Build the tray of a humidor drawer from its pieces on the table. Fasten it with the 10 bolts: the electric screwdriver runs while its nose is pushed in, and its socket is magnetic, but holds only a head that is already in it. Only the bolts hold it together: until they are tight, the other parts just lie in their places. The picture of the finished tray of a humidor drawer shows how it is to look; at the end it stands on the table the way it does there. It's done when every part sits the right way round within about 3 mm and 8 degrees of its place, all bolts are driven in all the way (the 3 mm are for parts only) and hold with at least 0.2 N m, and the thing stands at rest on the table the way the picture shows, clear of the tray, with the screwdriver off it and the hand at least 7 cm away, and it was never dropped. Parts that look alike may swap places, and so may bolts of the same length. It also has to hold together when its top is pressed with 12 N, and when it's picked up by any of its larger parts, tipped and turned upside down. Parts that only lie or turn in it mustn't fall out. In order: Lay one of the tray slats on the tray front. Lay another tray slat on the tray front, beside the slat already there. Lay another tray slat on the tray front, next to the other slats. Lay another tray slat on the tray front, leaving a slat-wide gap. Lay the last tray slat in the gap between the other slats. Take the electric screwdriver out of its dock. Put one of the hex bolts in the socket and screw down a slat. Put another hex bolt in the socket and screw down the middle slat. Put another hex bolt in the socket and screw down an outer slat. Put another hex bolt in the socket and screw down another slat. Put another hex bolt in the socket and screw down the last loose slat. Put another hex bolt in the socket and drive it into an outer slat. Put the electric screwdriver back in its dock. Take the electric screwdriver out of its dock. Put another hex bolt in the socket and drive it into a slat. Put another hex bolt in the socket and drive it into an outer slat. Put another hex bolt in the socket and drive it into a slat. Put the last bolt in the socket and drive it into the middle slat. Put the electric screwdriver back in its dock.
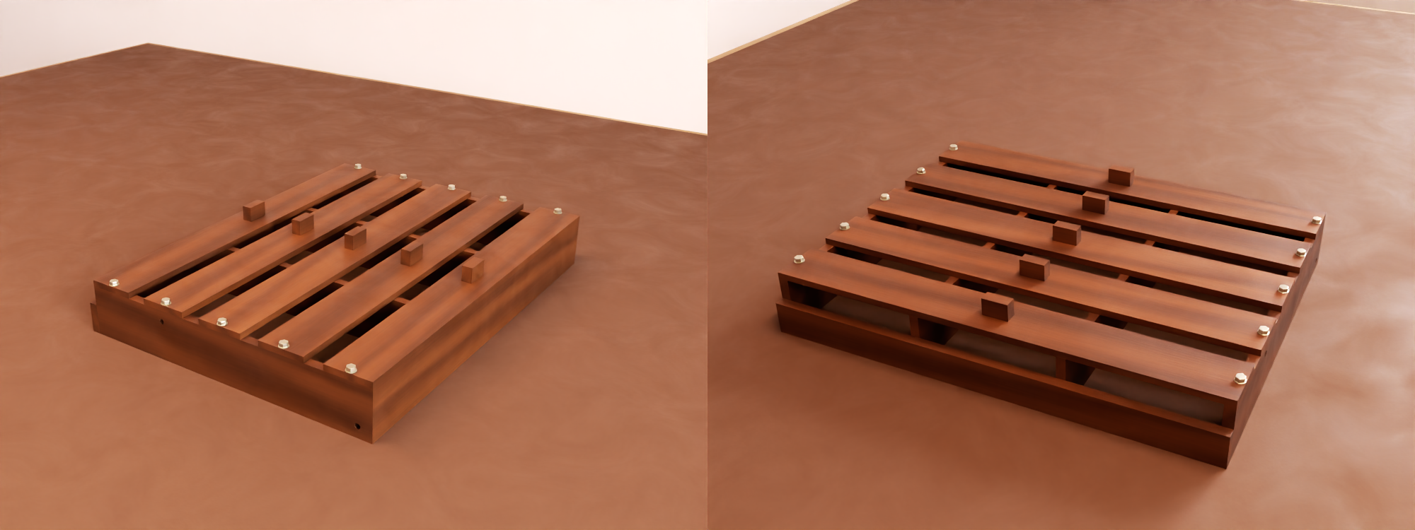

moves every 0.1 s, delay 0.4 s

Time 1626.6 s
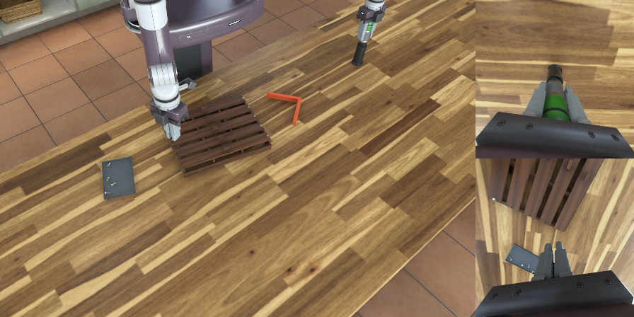C551 R455714447501600500586499448008e448589466 L627724591501600500587499550034e584611584

R499524503499528500500 L500459500
R498521503499525500500 L498460499
R498514502499519500500 L492466493499500501500
R499508501500511500500 L486475486498500502500
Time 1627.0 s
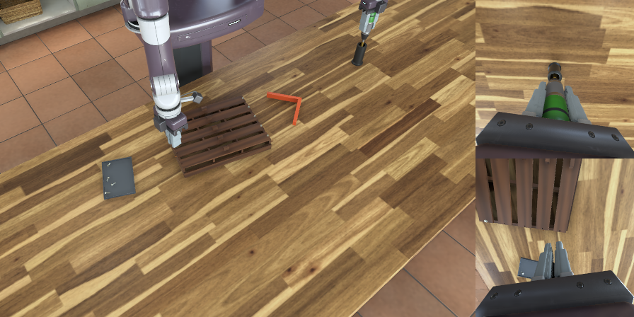C551 R454722448500600500563500422008e450597461 L627713591500600500587499550034e580603583

R500503501500505500500 L478484481497500504500
L471491477497500505500
L468495474496500505500
L468495474496500504500
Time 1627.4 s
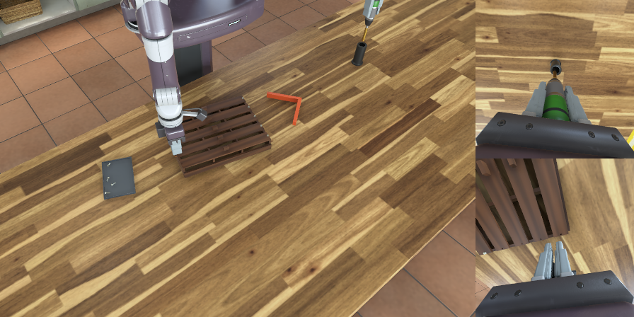C551 R454731449500600500531500405008e452605457 L626697589500600500587500550034e574593582

L468496474496501504500
L468497473496501505500
L467497473496500505500
L467497473496500505500
